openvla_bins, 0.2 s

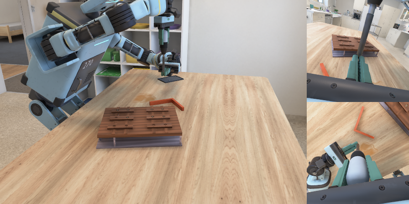R 52 -299 1297, 0 93 38, -57 31 -76, 36. L 55 -148 1367, -33 43 -84, -94 -12 31, 3. Base. Camera 1286, -1 -93 -38

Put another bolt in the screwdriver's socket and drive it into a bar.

128 130 129 128 128 128 1 128 128 128 128 128 128 14 128 128 128
